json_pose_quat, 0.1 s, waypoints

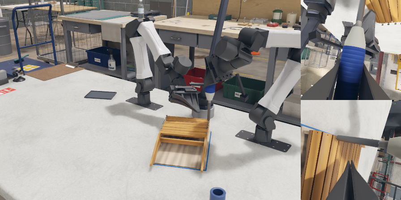R 170 74 107, 52 68 -51, 18 50 85, 3. L 152 111 218, -18 -85 -50, 98 -20 0, 37. Camera 1151 657 618, -71 -59 -38, -64 77 -2
{"right": {"position": [0.170, 0.074, 0.107], "rotation": [0.197, 0.212, 0.844, 0.452], "gripper": 0.003}, "left": {"position": [0.152, 0.111, 0.218], "rotation": [0.316, 0.671, 0.547, -0.389], "gripper": 0.037}}

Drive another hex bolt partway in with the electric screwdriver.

{"right": {"rotation": [0.197, 0.213, 0.843, 0.453]}, "left": {"position": [0.151, 0.112, 0.220], "rotation": [0.317, 0.671, 0.546, -0.388], "gripper": 0.027}}
